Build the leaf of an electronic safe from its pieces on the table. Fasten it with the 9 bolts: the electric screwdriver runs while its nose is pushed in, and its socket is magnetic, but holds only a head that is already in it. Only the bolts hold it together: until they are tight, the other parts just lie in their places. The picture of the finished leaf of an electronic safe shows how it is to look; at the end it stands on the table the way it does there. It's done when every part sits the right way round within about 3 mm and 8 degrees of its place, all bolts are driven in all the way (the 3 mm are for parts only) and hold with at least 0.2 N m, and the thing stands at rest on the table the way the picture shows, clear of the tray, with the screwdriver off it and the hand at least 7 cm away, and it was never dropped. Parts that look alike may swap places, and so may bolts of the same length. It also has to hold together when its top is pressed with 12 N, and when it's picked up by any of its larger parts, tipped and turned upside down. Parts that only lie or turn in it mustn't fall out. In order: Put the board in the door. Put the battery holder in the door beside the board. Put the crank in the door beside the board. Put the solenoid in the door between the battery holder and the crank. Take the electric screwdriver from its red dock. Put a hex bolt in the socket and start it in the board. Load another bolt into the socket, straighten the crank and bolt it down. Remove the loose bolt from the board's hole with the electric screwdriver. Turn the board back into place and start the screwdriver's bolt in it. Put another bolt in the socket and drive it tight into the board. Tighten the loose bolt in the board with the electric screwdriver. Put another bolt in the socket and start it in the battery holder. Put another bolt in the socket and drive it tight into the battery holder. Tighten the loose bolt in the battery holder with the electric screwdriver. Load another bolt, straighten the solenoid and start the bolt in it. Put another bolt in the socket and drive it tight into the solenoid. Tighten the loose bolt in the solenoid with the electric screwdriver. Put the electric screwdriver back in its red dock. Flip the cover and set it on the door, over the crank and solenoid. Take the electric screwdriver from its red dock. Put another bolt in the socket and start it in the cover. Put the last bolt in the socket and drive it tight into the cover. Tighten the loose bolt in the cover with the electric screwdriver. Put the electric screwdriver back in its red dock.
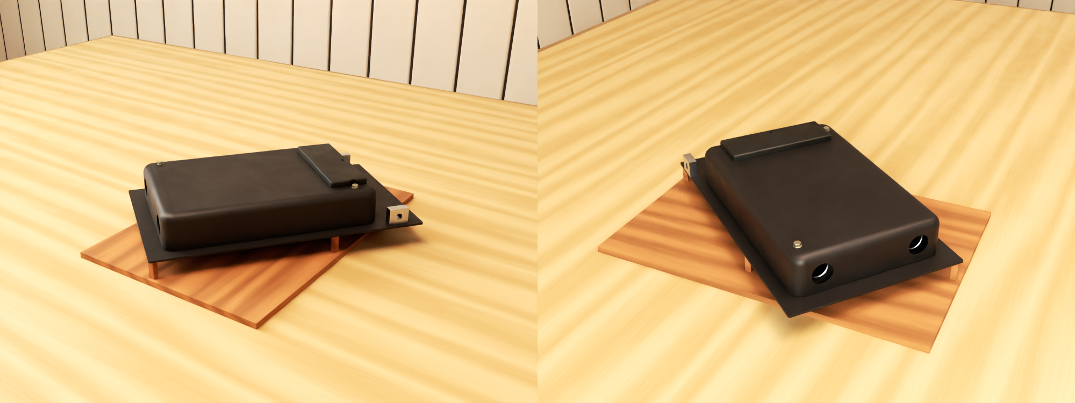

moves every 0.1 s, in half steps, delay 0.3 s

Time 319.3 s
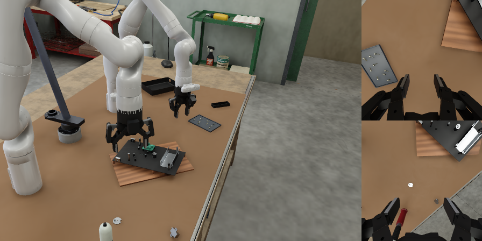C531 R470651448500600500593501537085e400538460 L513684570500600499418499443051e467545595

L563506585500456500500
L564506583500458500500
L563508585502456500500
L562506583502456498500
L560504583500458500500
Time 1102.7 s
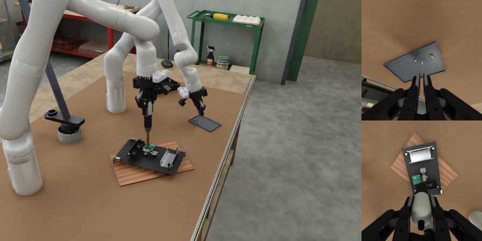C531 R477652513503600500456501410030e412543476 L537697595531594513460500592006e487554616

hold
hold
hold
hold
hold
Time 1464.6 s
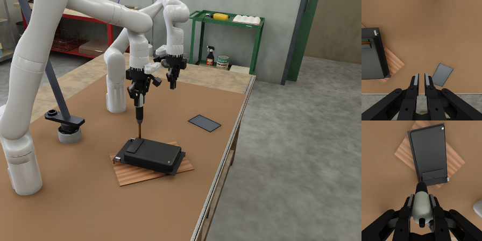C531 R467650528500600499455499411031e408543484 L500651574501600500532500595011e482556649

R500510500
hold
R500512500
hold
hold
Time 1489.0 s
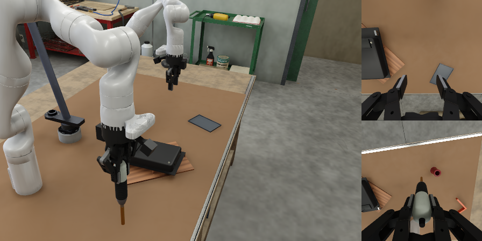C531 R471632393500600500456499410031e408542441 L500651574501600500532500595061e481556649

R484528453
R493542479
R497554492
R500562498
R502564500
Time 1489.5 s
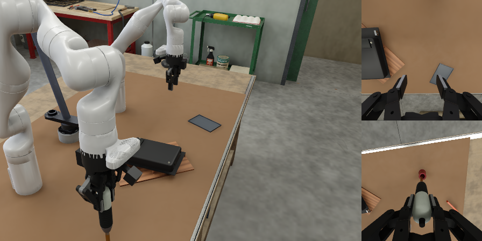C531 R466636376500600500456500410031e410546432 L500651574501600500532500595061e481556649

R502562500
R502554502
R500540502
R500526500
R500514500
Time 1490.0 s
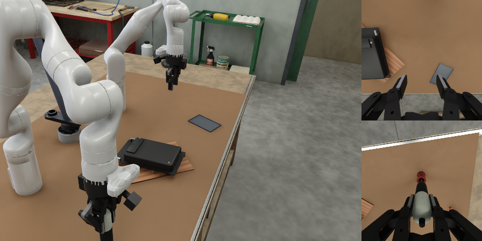C531 R466653375500600499456499410031e413548429 L500651574501600500532500595061e482556649

R500508500
hold
hold
hold
hold
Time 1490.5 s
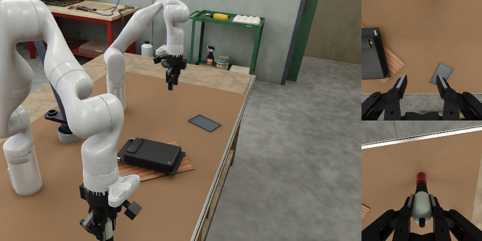C531 R466659375500600499456499410031e415549428 L500651574501600500532500595061e482556649

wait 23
R500500500
R500506500
R500510500
R500510500
R500508500
R498508500
R498508502
R500508500
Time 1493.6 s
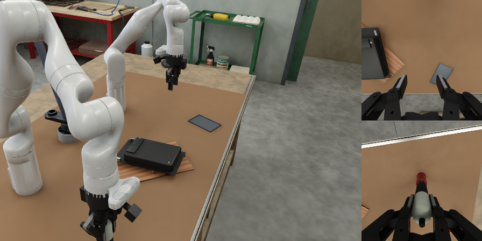C531 R466660375500600499456499410031e415550428 L500651574501600500532500595061e482556649

R502506500
R500506500
R500502500
R500502498
R500502498
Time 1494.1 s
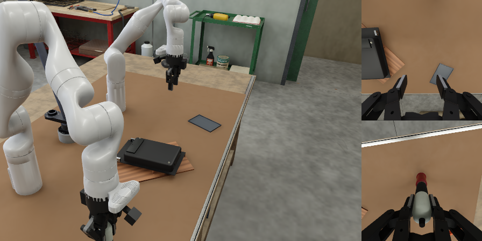C531 R465663375500600499456499410031e416550427 L500651574501600500532500595061e482556649

R500504500
R500504500
R500498500500500500500
hold
hold
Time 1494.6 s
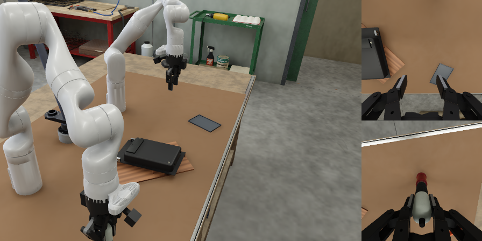C531 R465664375500600500456500410031e416550427 L500651574501600500532500595061e482556649

hold
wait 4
R500500500500500500526
hold
hold
hold
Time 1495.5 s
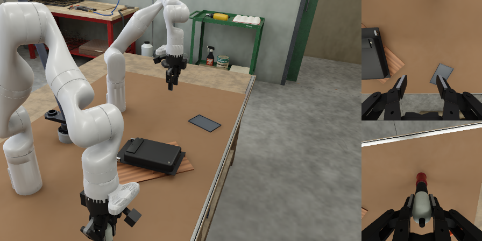C531 R465664375500600500456500410031e416550427 L500651574501600500532500595061e482556649

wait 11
R500498500
R502494500
R502484500
R500474500
R500460498
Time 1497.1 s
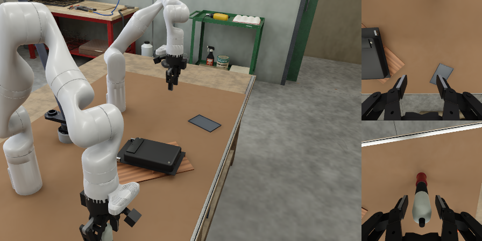C531 R465664375500600500456500410057e416550427 L500651574501600500532500595061e482556649

R500448498
R500436500
R500424500
R502422500
R502430500
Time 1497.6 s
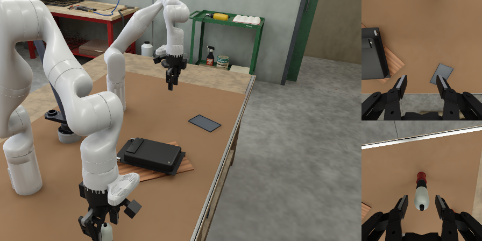C531 R465656375500600500456500410057e414549428 L500651574501600500532500595061e482556649

R500448500
R500464500
R498482500
hold
hold
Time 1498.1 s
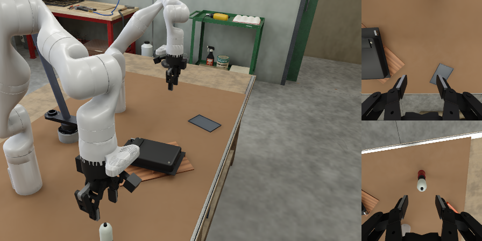C531 R466637375500600500456500410057e411546431 L500651574501600500532500595061e482556649

hold
hold
hold
hold
hold
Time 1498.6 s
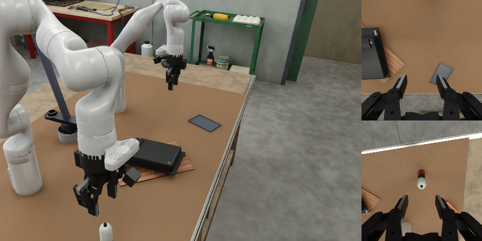C531 R465635375500600500456500410057e410546431 L500651574501600500532500595061e482556649

hold
hold
hold
hold
hold
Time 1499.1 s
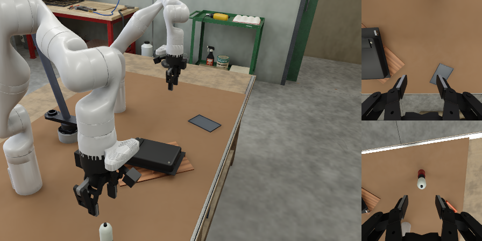C531 R465635375500600500456500410057e410546431 L500651574501600500532500595061e482556649

done
